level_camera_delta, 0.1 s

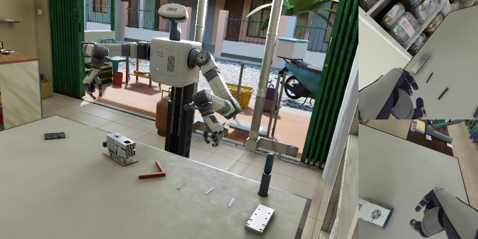R -391 465 1570, 34 94 7, -73 31 -60, 10, tips 15 29 125, 16 65 125, 6 44 74, -10 40 66, -21 39 59. L 192 571 1281, 1 100 -1, -62 2 79, 10, tips 17 -30 106, 18 -65 108, 6 -44 74, -10 -40 66, -22 -38 59. Base. Camera 778, 3 34 94, 100 -9 0

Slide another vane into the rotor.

R500500500500500500500t500500500i500500500m500500500r500500500l499500500 L505515482499482500499t500500500i500499500m500500500r500500500l500500500 B500500500
